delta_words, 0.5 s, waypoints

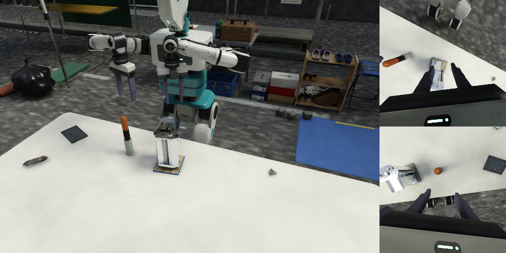R -310 586 1094, 0 100 0, -78 0 63, 78. L -84 591 1051, 0 100 0, 98 0 21, 54. Base. Camera 887, -1 58 82, 100 2 0

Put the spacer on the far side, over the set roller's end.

R right 16 near 10 ccw 2 L right 18 near 2 ccw 2 B501500501
